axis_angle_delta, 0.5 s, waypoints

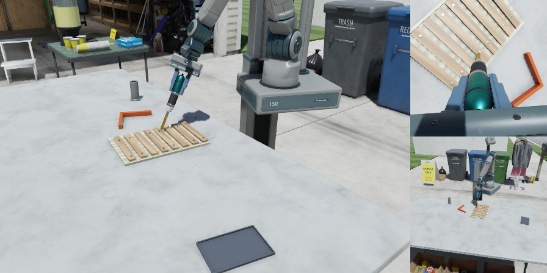R 128 -432 162, 15 -42 -90, -39 -86 33, 29. Base. Camera 1304 -560 556, -88 17 -44, 20 98 0

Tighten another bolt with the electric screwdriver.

position: 0.4 -0.8 2.6; rotation: 0.94 0.34 -0.02 17.2; gripper: 0.0
base: 0.0 0.0 0.0
